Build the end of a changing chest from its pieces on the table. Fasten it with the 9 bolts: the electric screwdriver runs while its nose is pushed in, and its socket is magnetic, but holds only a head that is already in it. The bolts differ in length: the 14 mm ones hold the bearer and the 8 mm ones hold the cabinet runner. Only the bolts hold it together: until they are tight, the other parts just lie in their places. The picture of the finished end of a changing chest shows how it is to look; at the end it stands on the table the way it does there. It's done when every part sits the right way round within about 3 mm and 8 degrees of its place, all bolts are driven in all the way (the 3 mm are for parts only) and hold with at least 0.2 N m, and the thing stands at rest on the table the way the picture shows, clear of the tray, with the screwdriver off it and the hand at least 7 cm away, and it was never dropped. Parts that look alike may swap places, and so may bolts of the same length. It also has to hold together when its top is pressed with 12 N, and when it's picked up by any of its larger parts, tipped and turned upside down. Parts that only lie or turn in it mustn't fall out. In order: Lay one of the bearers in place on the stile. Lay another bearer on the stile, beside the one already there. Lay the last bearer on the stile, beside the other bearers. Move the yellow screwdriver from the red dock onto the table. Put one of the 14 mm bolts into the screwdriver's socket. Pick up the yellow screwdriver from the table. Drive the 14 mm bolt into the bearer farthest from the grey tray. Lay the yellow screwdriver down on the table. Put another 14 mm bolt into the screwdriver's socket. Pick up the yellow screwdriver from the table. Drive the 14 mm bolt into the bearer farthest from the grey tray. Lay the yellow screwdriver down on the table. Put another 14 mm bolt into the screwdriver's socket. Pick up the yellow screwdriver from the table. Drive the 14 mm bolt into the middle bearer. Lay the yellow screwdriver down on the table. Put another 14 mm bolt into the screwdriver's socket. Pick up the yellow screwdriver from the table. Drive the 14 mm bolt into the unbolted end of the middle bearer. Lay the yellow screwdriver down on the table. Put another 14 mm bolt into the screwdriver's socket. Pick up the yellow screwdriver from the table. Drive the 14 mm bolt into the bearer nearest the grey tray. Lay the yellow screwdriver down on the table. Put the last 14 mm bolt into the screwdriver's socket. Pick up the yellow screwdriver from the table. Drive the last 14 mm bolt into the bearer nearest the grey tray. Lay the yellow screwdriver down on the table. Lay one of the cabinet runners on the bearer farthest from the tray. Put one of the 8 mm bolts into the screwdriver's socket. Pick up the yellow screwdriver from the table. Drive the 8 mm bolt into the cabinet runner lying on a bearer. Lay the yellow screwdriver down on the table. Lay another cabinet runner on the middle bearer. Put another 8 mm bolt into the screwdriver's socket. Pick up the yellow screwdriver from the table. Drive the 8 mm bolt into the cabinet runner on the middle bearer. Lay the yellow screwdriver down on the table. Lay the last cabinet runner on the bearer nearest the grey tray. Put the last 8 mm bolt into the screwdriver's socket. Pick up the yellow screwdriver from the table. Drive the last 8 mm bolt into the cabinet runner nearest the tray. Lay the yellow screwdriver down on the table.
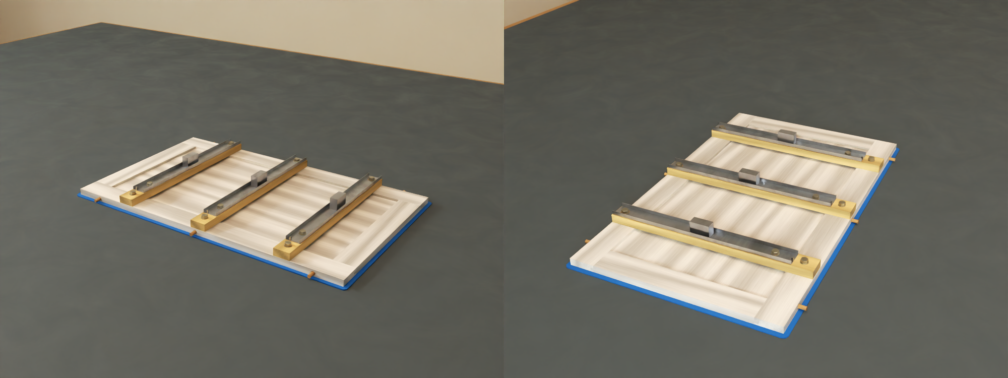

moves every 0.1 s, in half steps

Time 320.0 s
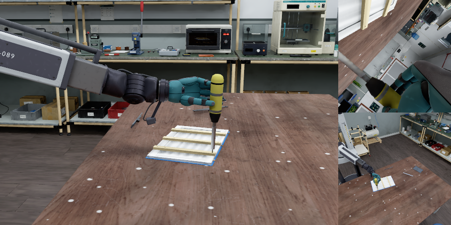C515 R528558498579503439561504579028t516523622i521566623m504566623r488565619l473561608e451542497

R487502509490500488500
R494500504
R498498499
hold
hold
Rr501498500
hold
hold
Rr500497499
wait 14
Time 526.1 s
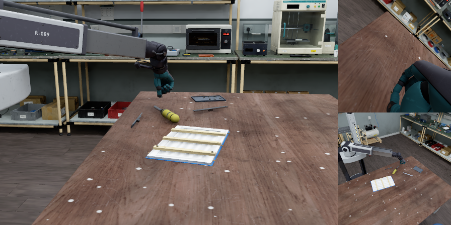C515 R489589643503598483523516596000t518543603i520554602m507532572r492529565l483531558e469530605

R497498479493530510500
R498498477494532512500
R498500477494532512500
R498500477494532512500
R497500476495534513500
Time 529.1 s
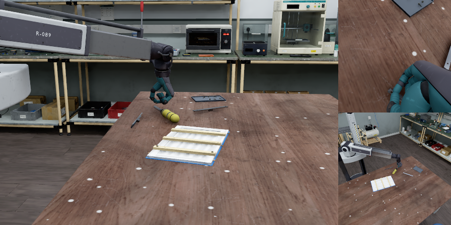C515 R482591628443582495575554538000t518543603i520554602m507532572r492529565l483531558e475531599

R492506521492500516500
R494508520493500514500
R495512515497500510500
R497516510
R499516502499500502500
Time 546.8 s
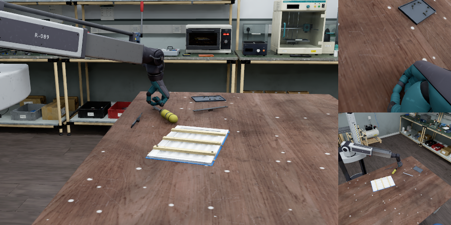C515 R479596636452588499580544540000t518543602i520553603m507533578r492530570l482531563e467535602

hold
Rt500501500i500500499m500501501
Rl500500502
Rm500501501
Rr500501500
hold
hold
hold
hold
Rr500499499
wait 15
Rm500500501
R501494498t500498500i500501500m500500502r499500501l501500502
R500486500t500494502i499506502m500501505r499501503l500501502
R500474500501500498500t500490502i499508502l500501504
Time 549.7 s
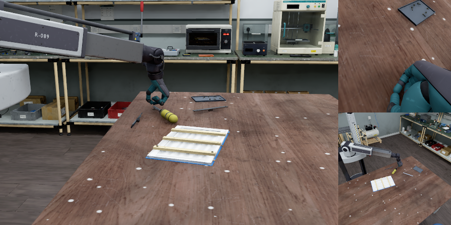C515 R479594636452588499580544540000t518540604i519557603m507535583r491530574l482531566e467534602

R500468500500500496500t500497501i500502501r500501503l500501502
R504472493500500491500t500497500i500502501m499501503r500501503l500501502
R506476488500500487500t500495501i499504501l500501502
R509482482500500482500t500492500i498508501
R510486480502498479500t499490501i498510501l501500502
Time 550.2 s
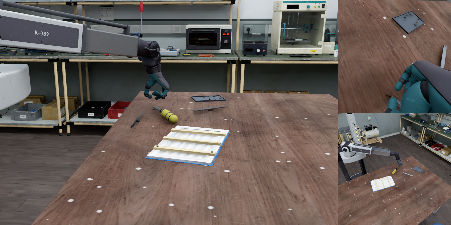C515 R481588634463593499585534540005t518531605i518565605m506536587r491532578l482533570e462528600

R512486477501498476500t499490500i499511500
R513486475499500475500t499491501i499509500
R514486473500500473500t499494500
R514486473501500471500t500497500
R514486473501500471500
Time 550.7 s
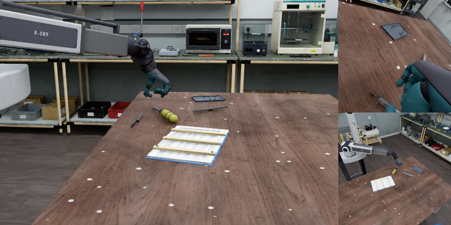C515 R485585627487599500590512541020t516521605i517575605m506536587r491532578l482532570e454527593

R513488475502500474500
R509492482501500480500
R506494488499500488500
hold
R502498496501500498500
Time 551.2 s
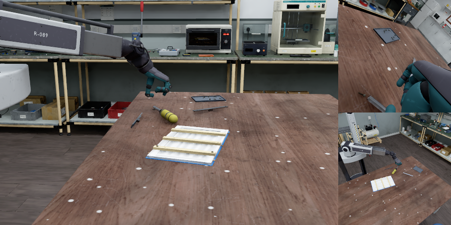C515 R487583624499600500591501541020t517521605i517575605m506536587r491532578l482532570e449528589

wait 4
Ri500500501
Rt501497504i499505506m500503506r500500502l500500501
Rt502489512i499515513m499517523r499504517l499503509
Rt501479515i501524512m498539534r496529539l495516526
Rt497476512i505522507m498555529r496556541l490544533
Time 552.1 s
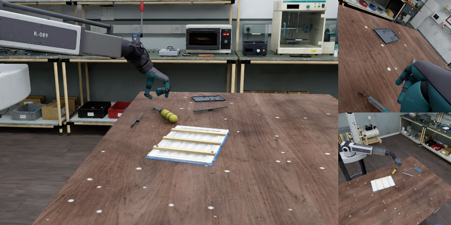C515 R487583624500600500591500541045t518510616i516589617m505551608r490537596l481535581e448528589

Rt497480506i504511502m499546515r497567524l490558522
Ri503502501m500529503l494550506
Ri502502500m500518499r501521497l499528496
Rt501498500r500509497l501514494
Rt500499500l500507496
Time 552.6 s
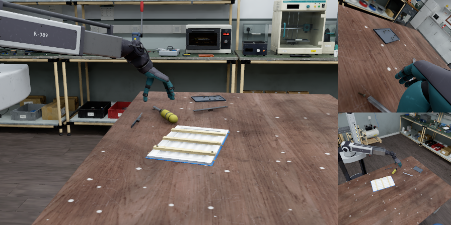C515 R487583624500600500591500541093t515491622i521602619m504601623r487602621l472596602e448528589

R503500495t500502500i500499501m500495500r500500499l500497501
R505500489t499506500i500495502m500490500r500495500l500492504
R511500479t499509499i500492502m500487500r500491500
R517500466t499511499i500491502m500488500r500490500l500495502
R520500456t500511500i500491502m500489500r500489500l500495502
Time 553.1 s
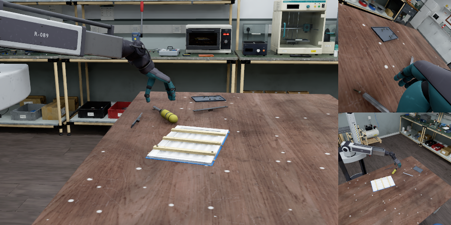C515 R489583620500600500591500541080t515499622i521595621m504592623r487596620l472592603e450528585

R523498451t500511500i500493501m500495500r500489500l500497501
R524498449t500510500i500492501m500495500r500490500l501495502
R524500449498500499500t500501500m500499500r500497500l501497501
R523500451t500502500i500492501m500497500r500497500l500496501
R523500451t500506500i499491501m500496500
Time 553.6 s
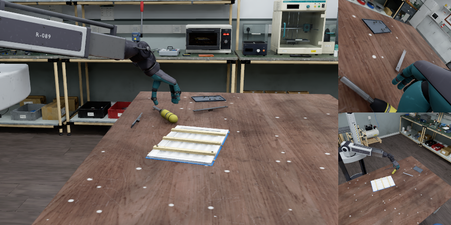C515 R495583607500600500591500541061t515509622i521585623m504585623r487585620l472586605e454528574

R520500456t501510499i499491500m500495499
R516498468m500496500
R510498480t500506500
Rt499495501i501507500m500503501l501498501
hold
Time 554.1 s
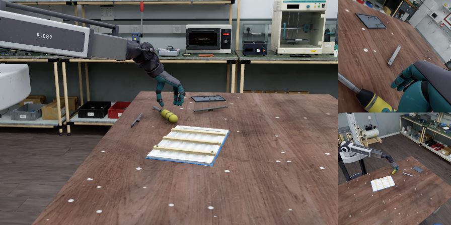C515 R498583600500600500591500541045t515518622i521577623m504580623r487584620l472584606e456528568

Rm500503500l501499500
Rt500497500i500502500l500502500
hold
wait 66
R501504498
R499510497
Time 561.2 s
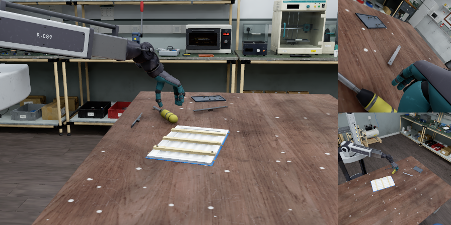C515 R498583600500600499591500541056t515512622i521583623m504583623r487584620l472585606e456528568

R496520495500502500500
R495532493502504501500
R496538494502504501500
R498536495
R499528497
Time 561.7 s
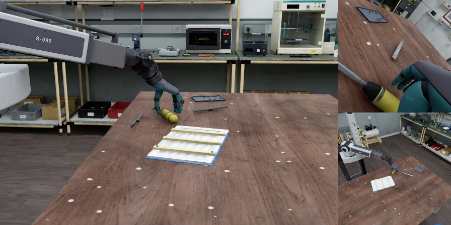C515 R496591599500600500592500539056t515512622i521583623m504583623r487584620l472585606e455535567

R501518498
R503510499
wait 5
Rt500501500i500501500
Rt500504500i500498500m500496500r500497500l500497501
Rt500505500i500497500m500495500r500496500l500495501
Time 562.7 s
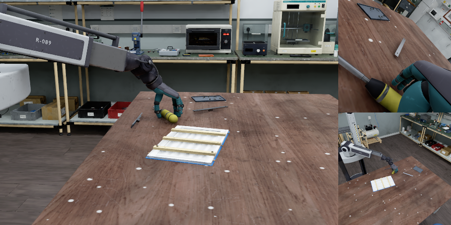C515 R496594599500600500592500539055t515513622i521583623m504583623r487583620l472584606e455537567

Rm500495500r500496500
Ri500497500m500495500r500495500l500496501
Ri500497500m500495500r500495500l500499500
Rt500501500i500497500m500495500r500494500l500497501
Rt500501500i500496500m500495500r500494500l500496501
